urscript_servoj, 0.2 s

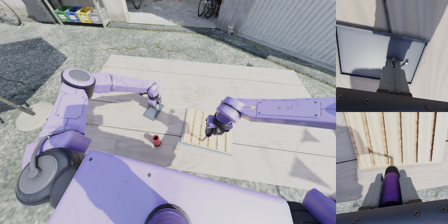R joints 130 40 42 133 83 67 54, 358 -150 935, 0 0 -100, 7 -100 0, 30. L joints 91 34 54 83 82 63 102, 530 198 776, -1 -5 -100, 96 -28 0, 3. Torso joints 771. Base. Camera 115 15 1470, 49 11 -86, 22 -97 0
servoj([2.2761, 0.7037, 0.7358, 2.3168, 1.4552, 1.1705, 0.9357]) # right
rq_move(173) # right
servoj([1.5880, 0.6007, 0.9440, 1.4542, 1.4338, 1.0929, 1.7800]) # left
rq_move(247) # left
set_torso([0.771])
set_base([0.000, 0.000, 0.0000])

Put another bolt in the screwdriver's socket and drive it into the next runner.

servoj([2.2759, 0.7012, 0.7378, 2.3158, 1.4564, 1.1720, 0.9364]) # right
rq_move(199) # right
servoj([1.5864, 0.6007, 0.9431, 1.4561, 1.4320, 1.0903, 1.7837]) # left
rq_move(255) # left
set_base([0.000, 0.000, -0.0001])
